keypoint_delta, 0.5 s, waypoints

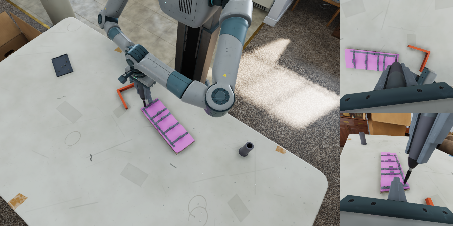R -75 1000 607, 34 50 -80, -92 -1 -39, 0. L -101 898 580, 1 100 1, -80 0 60, 37. Base. Camera 1056, 3 88 47, 100 -3 0

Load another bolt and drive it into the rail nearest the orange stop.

R500500500 L500502501529500478471500522 B500500500
